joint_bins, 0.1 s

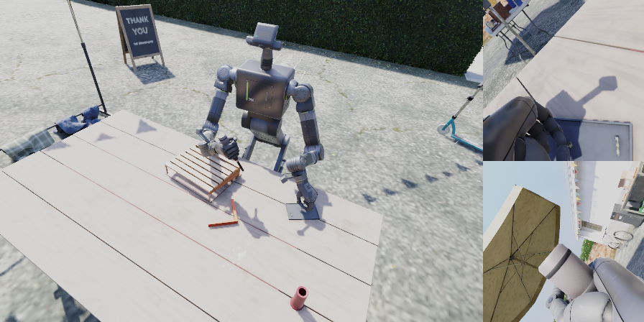R joints 36 4 -29 83 129 -43 14, 491 88 326, -42 75 51, 90 43 10, 0, tips 36 63 103, 20 36 71, 5 34 70, -9 30 67, -21 29 65. L joints 17 27 -5 105 -7 -101 67, 458 414 25, 4 0 -100, -40 -92 -2, 0, tips 18 -41 105, 19 -54 107, 7 -45 62, -10 -43 56, -22 -42 51. Torso joints 269. Base. Camera 1292 431 948, -70 -29 -65, -42 90 5

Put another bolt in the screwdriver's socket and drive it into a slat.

128 128 128 128 128 128 128 0 128 128 128 128 128 128 128 128 128 128 128 128 128 128 128 123 126 139 136 145 134 123 0 128 128 128 128 128 128 128 128 128 128 128 128 128 128 128 128 128 128 128
